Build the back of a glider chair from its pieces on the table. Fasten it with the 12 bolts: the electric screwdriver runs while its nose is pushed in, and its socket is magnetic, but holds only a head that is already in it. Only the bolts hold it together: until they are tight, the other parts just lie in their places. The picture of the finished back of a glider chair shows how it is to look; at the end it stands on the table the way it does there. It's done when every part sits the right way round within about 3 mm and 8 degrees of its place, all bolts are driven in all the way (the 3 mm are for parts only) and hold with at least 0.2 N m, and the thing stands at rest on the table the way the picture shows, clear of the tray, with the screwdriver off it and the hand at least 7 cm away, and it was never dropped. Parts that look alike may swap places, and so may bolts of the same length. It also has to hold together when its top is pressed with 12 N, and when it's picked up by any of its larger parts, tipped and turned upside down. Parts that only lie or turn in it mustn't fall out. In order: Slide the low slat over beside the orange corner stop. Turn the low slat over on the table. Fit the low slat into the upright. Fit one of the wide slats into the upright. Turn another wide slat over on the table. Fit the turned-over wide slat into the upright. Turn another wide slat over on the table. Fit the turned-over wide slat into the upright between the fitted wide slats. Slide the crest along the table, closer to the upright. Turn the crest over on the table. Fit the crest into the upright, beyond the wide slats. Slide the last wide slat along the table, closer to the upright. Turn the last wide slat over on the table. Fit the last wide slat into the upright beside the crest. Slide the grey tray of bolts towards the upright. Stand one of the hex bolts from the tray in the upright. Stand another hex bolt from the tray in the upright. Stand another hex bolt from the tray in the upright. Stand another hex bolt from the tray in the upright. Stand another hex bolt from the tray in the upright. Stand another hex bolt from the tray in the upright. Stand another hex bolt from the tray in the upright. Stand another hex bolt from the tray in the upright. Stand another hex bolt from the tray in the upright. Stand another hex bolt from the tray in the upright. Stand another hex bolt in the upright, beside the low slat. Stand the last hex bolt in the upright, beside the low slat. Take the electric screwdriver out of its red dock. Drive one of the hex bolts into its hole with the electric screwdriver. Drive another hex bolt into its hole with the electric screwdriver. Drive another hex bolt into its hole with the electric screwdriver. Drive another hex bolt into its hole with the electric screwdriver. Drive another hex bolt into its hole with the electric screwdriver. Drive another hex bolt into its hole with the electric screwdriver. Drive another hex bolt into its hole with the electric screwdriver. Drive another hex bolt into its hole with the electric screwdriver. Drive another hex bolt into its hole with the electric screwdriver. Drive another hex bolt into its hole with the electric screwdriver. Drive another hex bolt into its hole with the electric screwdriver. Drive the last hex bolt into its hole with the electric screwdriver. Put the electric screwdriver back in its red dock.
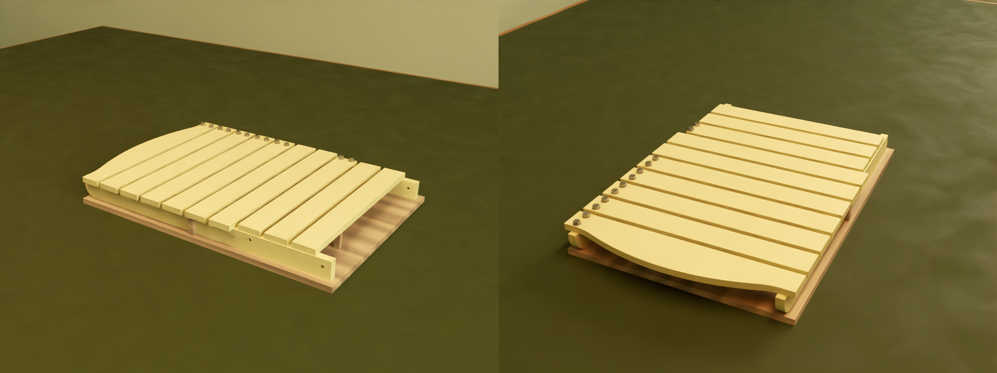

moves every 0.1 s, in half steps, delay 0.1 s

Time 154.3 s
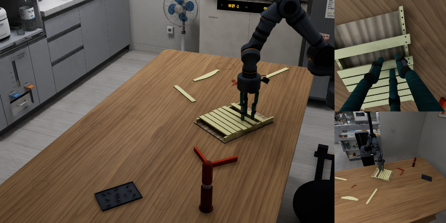C530 R588725636502600498591497459035e617602640

R501500499
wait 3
R501500501
R500500503
R499500501
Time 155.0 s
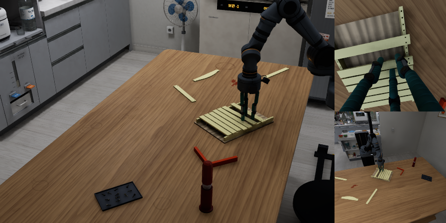C530 R588726636502600498591497459035e617602640

R497500500
R497500500
R497500497
hold
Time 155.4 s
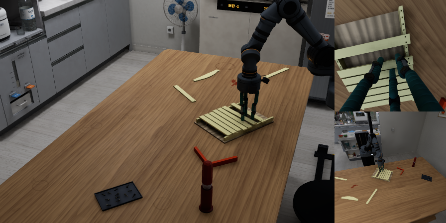C530 R588725636503600498591497458035e617602640

hold
R500500500
R501500501500498500515
R501502501500500500507
hold
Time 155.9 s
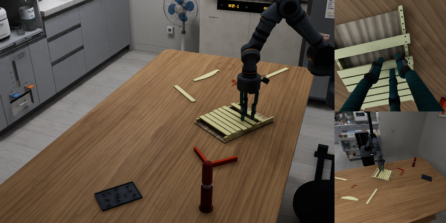C530 R588725636503600498591497458038e617602640

hold
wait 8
R500498500
R500496500
R499490499
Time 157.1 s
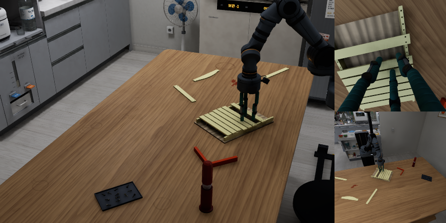C530 R588726636503600498591497458043e617602640

R497480500
R493470501
R483462505501500501500
R473460507503500503507
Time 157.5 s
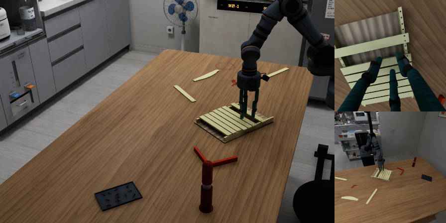C530 R587721636502600498591497458043e620600640

R466462508503500503500
R469468508
R476478507501500501500
R486486505
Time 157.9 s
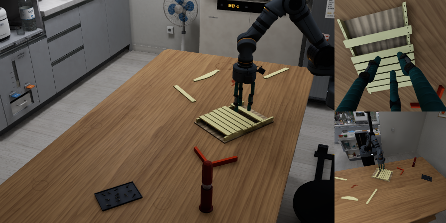C530 R581713637501600500591499458050e622598641

hold
hold
hold
hold
hold
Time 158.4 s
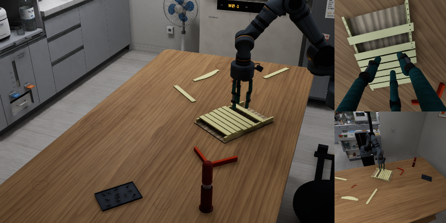C530 R579711638500600500591500458050e622598642

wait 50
R500500500501502501506
R504500507
R510500519500506500500
R519500543499512499500
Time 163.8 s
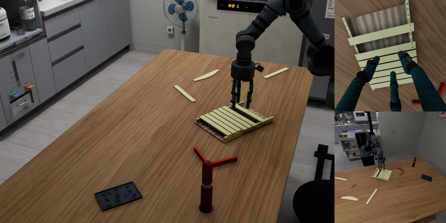C530 R579711639499600501590501457055e623597642

R533498566499520499500
R541498583500524500500
R545498590500526500500
R545498593500528500500
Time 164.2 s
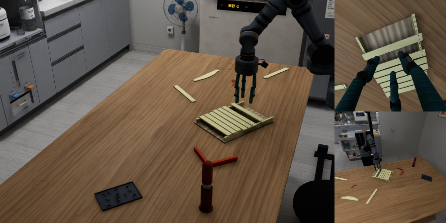C530 R587711654500600500583500444056e627595650

R545500593501528499500
R548504593501526499500
R546504594501526499500
R546502594501528499500
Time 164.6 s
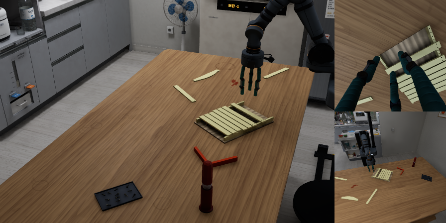C530 R597711674500600500570500428056e633593662

R546500594501528499500
R545498593500528500500
R545500593500526500500
R544500594501526499500
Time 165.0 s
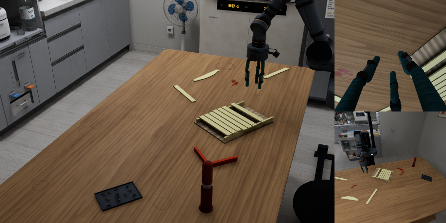C530 R606711694500600500553500415056e638592674

R542500596501528499500
R542500596501528499500
R546500594501528499500
R546500594500528500500
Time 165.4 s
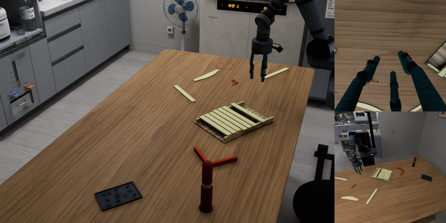C530 R616712715500600500535500406056e644593687

R548502593501526501500
R546502594503526500500
R545502593501528499500
R545502593500528500500
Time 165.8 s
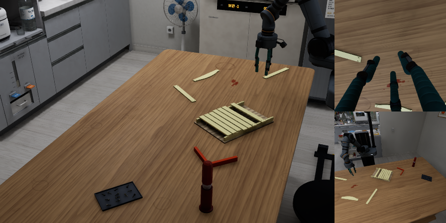C530 R626712735500600500515500401056e649596700

R546502594500526500500
R548498596503526500500
R548496593503528500500
R548496593503528500500
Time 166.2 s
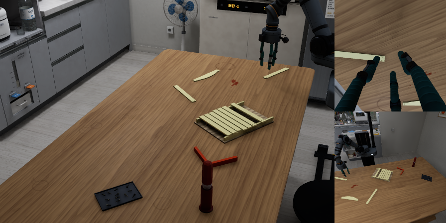C530 R636712756500600500494500400056e655600713

R548498596500526500500
R544498594500526500500
R538500588503524500500
R531502570503520500500
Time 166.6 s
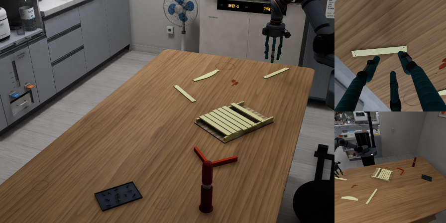C530 R646711776501600499474499403056e662608726

R522502548503514500500
R512500527503508500500
R504500510
hold
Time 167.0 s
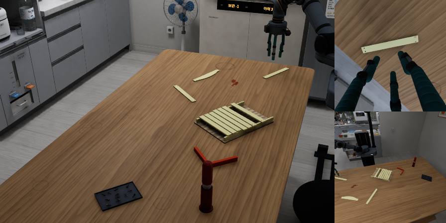C530 R650711785501600500465500406056e665614733

hold
hold
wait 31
R500500500500500500490
R506504503500496500500
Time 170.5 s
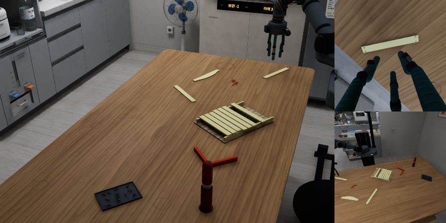C530 R650711785501600500465501406056e665614733

R513508504500492500500
R527518510499484501500
R539526515499478501500
R551530521500472500500
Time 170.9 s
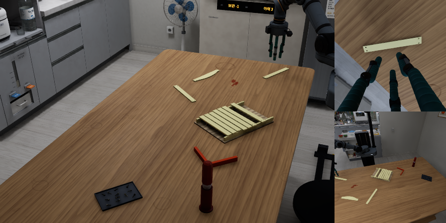C530 R653713786500600500472500404046e667615735

R556528521500466500500
R558526522500466500500
R555528522501466501500
R549532519501470501500
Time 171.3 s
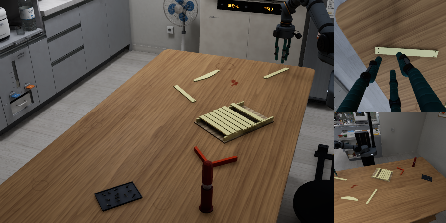C530 R665720791500600500495500400046e675618740

R544538516501476499500
R529540513501482499500
R517540509500490500500
R507530504500496500500
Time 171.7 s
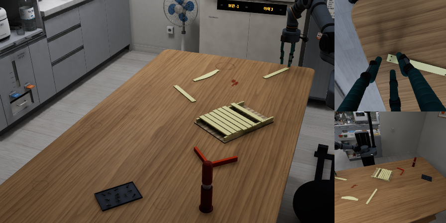C530 R674727794500600500514500401046e680623744

R501522501
R499514499
R499508499
hold
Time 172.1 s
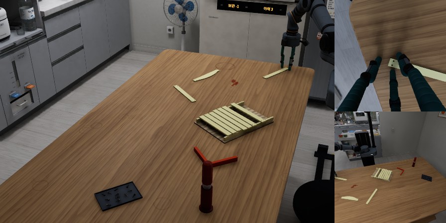C530 R675733795500600500516500401046e681626746

hold
R500500500500500500482
hold
hold
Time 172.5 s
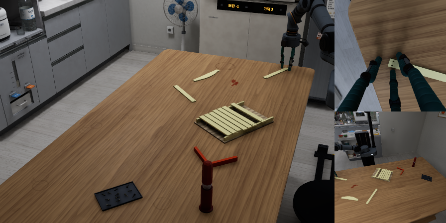C530 R675733795500600500516500401044e681626746

hold
hold
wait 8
R500498500
R497490500503500497500
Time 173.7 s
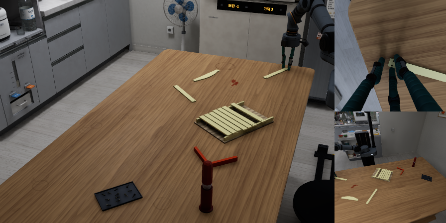C530 R675733795500600500516500401029e681626746

R497478500507500493500
R497456500513500485500
R499440499516500479500
R499432499520500475500
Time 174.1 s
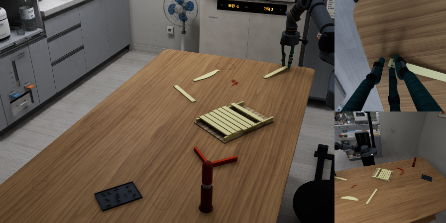C530 R674728795506600505516504401029e678621743

R503432500520500472500
R506434503520500469500
R507438504522502468500
R508440506523502469500
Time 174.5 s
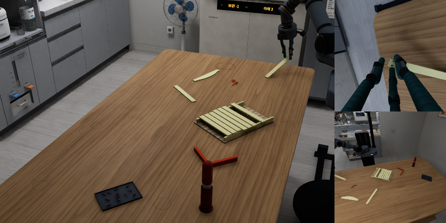C530 R675714795524595520518516403029e669611732

R507442507525500468500
R508444506525500468500e451494461
R504446504525500468500
R506448503525502468500
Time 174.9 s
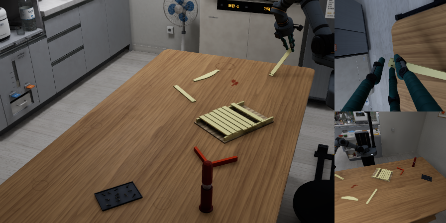C530 R676702796544582536523529407029e659607723

R508452506525502468500
R510456507523502469500
R506460506523500469500
R506466506525500468500
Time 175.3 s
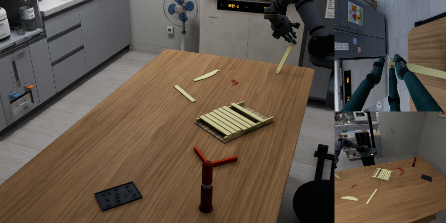C530 R678691797560563549530539413029e652608718

R507468504525500468500
R508474506525500468500
R508478506525500471500
R504486504522500474500
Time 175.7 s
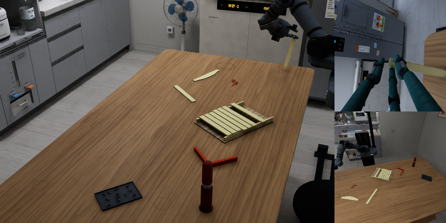C530 R679684798572539558540546420029e645613718

R504496504517502478500
R503508503513500485500
R501514501507500490500
R500514500
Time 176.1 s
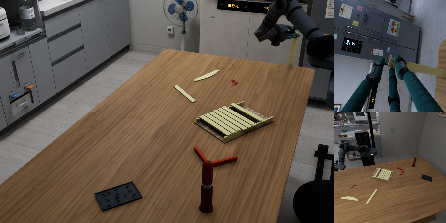C530 R680683799576519562547549427029e640622722

R497512500
R494508494
R487508490
R476506481
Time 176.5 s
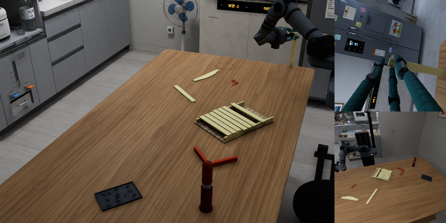C530 R680685799577516562548549427030e639625723

R468506475
R458504468497500503500
R453504462496500504500
R447506459493500510500
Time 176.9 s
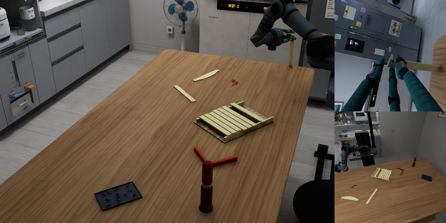C530 R673686794577517562548549427030e635625719

R448510458488500514500
R448516458484500518500
R450524457481500524500
R451530458478502526500
